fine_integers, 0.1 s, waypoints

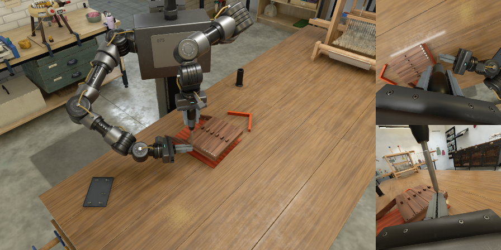R 541 -9 129, 0 100 -9, 100 0 0, 2. L 542 1 283, 0 0 -100, 0 -100 0, 35. Base. Camera 1377 -139 1008, -74 11 -66, 17 98 -3
54085,-930,12907,-12701,-12739,-11658,160,54215,150,28325,-31384,-13,50,3462,0,0,0

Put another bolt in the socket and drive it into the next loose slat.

53952,-905,12945,-12797,-12785,-11632,0,54182,76,27433,-31462,29,98,2464,4,-1,6
